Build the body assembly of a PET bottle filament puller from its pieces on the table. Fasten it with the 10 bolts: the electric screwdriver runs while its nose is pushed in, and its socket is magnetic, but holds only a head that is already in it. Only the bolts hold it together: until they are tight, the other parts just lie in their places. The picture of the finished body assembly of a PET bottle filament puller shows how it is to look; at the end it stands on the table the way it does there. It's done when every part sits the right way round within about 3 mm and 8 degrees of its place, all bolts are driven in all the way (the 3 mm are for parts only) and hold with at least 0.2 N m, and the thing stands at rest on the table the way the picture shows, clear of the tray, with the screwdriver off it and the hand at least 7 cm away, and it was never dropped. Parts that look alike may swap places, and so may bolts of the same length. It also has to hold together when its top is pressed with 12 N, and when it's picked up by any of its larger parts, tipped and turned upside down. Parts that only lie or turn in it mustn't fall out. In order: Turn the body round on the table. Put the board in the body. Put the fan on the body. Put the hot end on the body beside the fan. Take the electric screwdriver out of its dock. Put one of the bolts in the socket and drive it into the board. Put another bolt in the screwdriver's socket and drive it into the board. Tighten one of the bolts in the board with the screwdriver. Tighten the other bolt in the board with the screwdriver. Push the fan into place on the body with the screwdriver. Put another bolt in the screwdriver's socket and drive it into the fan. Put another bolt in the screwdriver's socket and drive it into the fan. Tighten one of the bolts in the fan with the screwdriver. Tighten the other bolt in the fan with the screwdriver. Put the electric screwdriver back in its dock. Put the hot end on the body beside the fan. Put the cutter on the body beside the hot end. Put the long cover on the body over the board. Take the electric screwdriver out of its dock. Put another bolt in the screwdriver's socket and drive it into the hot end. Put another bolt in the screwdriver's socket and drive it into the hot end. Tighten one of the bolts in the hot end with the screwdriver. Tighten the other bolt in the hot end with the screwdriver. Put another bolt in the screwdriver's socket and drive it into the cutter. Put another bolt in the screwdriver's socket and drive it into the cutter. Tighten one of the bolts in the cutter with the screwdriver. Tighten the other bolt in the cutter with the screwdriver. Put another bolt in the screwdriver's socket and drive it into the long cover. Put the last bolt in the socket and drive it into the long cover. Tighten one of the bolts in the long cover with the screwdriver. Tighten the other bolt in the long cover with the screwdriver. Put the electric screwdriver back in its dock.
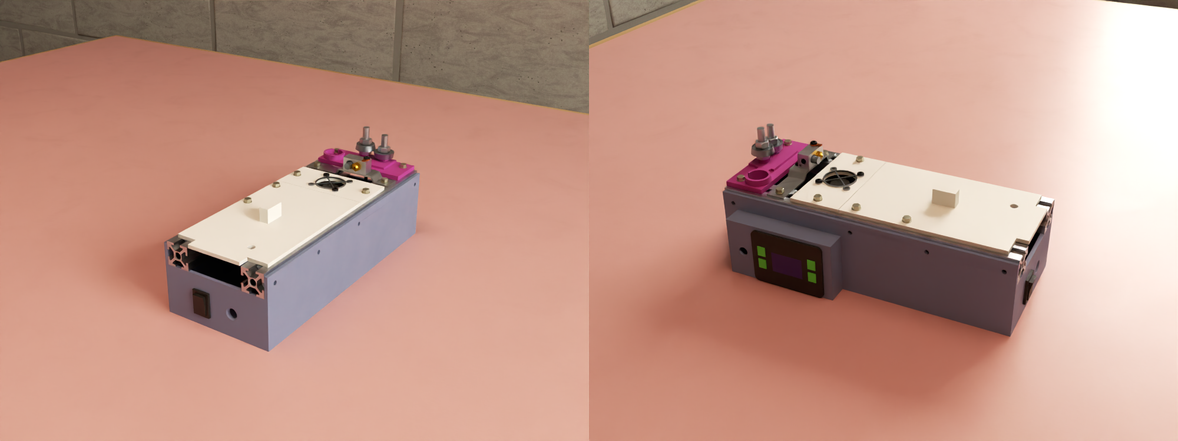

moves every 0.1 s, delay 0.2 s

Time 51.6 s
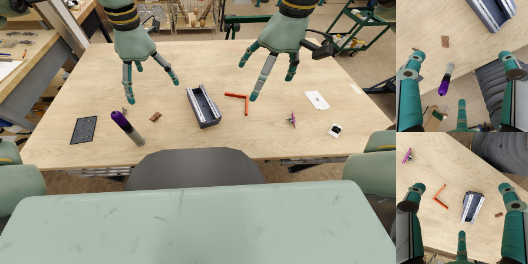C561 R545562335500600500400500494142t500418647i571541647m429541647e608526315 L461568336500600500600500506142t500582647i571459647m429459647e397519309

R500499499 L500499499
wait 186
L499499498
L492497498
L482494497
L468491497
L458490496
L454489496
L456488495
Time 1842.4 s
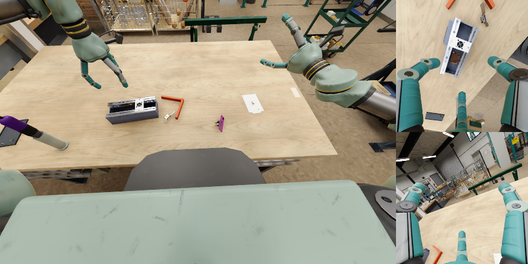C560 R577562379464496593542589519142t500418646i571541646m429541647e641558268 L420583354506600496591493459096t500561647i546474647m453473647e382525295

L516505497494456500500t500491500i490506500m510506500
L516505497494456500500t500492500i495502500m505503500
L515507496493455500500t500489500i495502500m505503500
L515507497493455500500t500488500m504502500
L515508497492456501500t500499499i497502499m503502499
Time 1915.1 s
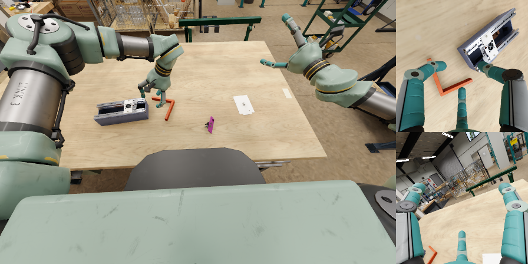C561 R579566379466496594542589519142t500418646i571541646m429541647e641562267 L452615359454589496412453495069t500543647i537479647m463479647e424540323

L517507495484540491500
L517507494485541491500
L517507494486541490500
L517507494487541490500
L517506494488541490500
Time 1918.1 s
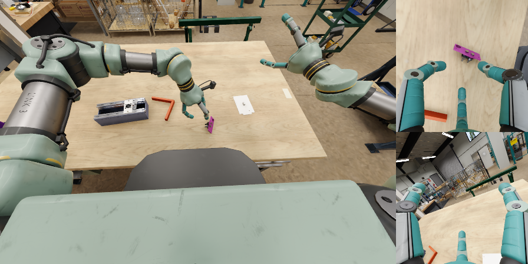C561 R579566379466496594542589519142t500418646i571541646m429541647e641562267 L506622342534594492554474420069t500543647i537479647m463479647e421549323

L504497497504512496500
L501498498502506498500
hold
hold
hold
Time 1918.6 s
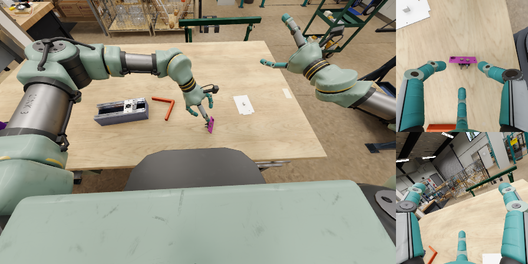C561 R579566379466496594542589519142t500418646i571541646m429541647e641562267 L510620341541591490526479406069t500543647i537479647m463479647e421551323

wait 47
L501499499
L508502500
L518505502
L527510503
L530514504500499500500
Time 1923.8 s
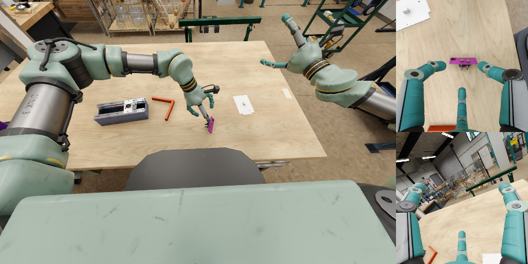C561 R579565379466496594542589519142t500418646i571541646m429541647e641562267 L511621341541591490525479406069t500543647i537479647m463479647e422551323

L524520503
L514524501
L507521499
L507515497501500499500
L509506496
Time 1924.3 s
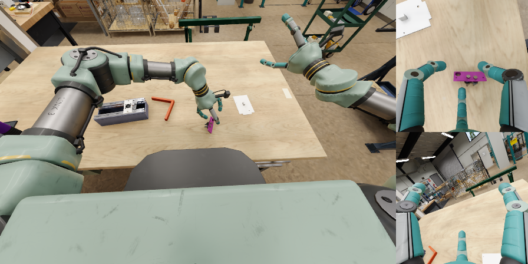C561 R579566379466496594542589519142t500418646i571541646m429541647e641562267 L522629343540591490526478406069t500543647i537479647m463479647e433557325

L510501495
L511497496
L511496497
L511497497
L511498497
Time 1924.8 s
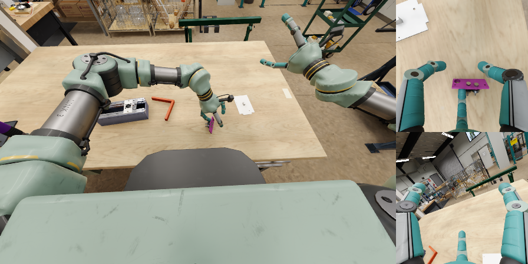C561 R579566379466496594542589519142t500418646i571541646m429541647e641562267 L527632341541591491526479406069t500543647i537479647m463479647e437560326

L512499496
L512500496
L511501496
L510502496
L508499497m499500499
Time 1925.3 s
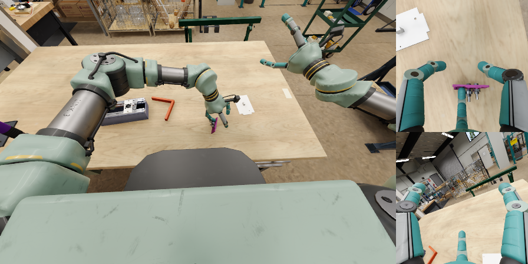C561 R579566379466496594542589519142t500418646i571541646m429541647e641562267 L532632340541591491526479406069t500543647i537479647m464478647e442560326

L505493497m498500499
L502485498m499500500
L499479499
L490476499
L480476498
